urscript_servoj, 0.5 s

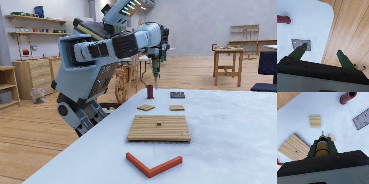R joints 125 28 -80 110 -81 100 -82, 440 -88 218, -1 0 -100, 26 97 -1, 30. L joints 109 71 -56 124 100 -111 53, 399 347 232, 0 1 -100, 1 100 1, 100. Torso joints 363. Base. Camera 695 -1212 385, -30 92 -24, 95 30 -4
servoj([2.1874, 0.4906, -1.3898, 1.9258, -1.4156, 1.7515, -1.4257]) # right
rq_move(186) # right
servoj([1.8955, 1.2334, -0.9704, 2.1563, 1.7477, -1.9453, 0.9245]) # left
rq_move(24) # left
set_torso([0.363])
set_base([0.000, 0.000, 0.0000])

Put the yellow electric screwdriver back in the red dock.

servoj([2.2553, 0.1697, -1.3895, 1.8555, -1.3643, 1.7250, -1.3181]) # right
rq_move(255) # right
servoj([1.9540, 1.2400, -1.0110, 2.1539, 1.7669, -1.9410, 0.9251]) # left
set_torso([0.357])
